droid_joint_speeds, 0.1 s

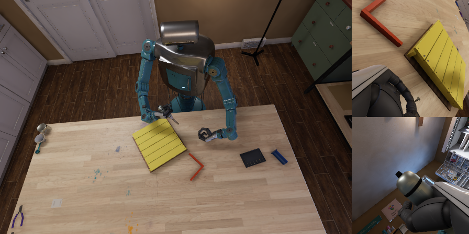R joints 51 5 -48 72 152 -70 -10, 408 85 283, -83 43 35, 54 75 38, 0, tips 35 63 103, 20 37 69, 5 36 68. L joints 13 32 19 95 89 -98 48, 418 285 85, -27 -95 -14, -71 10 70, 0, tips 18 -40 106, 19 -53 107, 7 -45 63. Torso joints 235. Base. Camera 850 386 1157, -38 -25 -89, -44 90 -6

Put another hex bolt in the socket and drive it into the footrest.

[-0.24, -0.14, 0.31, 0.02, -0.09, -0.41, 0.11, 1.00, 0.000, 0.000, 0.000, 0.000, 0.000, 0.000, 0.000, 0.000, 0.000, 0.27, -0.29, -0.53, -0.43, 0.54, 0.03, -0.75, 1.00, 0.000, 0.000, 0.000, 0.000, 0.000, 0.000, 0.000, 0.000, 0.000, -0.003, 0.000, 0.000, 0.00]
